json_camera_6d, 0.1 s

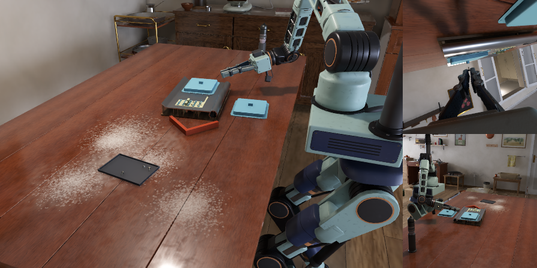R 104 -258 1393, -95 31 3, 14 51 -85, 6. Base. Camera 554, 0 -87 -49
{"arm": {"position": [0.104, -0.258, 1.393], "rotation": [0.278, 0.805, 0.524, 0.138, 0.506, -0.851], "gripper": 0.006}, "base": [0.000, 0.000, 0.000]}

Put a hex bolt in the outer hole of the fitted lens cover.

{"arm": {"position": [0.105, -0.252, 1.399], "rotation": [0.283, 0.806, 0.521, 0.126, 0.507, -0.853], "gripper": 0.000}, "base": [0.000, 0.000, 0.000]}
